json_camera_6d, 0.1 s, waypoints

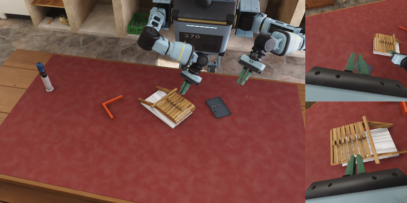R 169 -55 1571, -45 85 28, -69 -52 50, 6. L 430 -97 1353, -45 85 29, -66 -53 53, 10. Base. Camera 1241, -3 -67 -74
{"right": {"position": [0.169, -0.055, 1.571], "rotation": [-0.571, -0.031, -0.821, -0.690, -0.523, 0.500], "gripper": 0.006}, "left": {"position": [0.430, -0.097, 1.353], "rotation": [-0.606, -0.047, -0.794, -0.659, -0.529, 0.535], "gripper": 0.010}, "base": [0.000, 0.000, 0.000]}

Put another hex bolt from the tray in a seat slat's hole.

{"right": {"position": [0.170, -0.052, 1.575], "rotation": [-0.554, -0.020, -0.832, -0.704, -0.522, 0.481], "gripper": 0.000}, "left": {"position": [0.430, -0.097, 1.353], "rotation": [-0.609, -0.037, -0.793, -0.665, -0.521, 0.535], "gripper": 0.010}, "base": [0.000, 0.000, 0.000]}
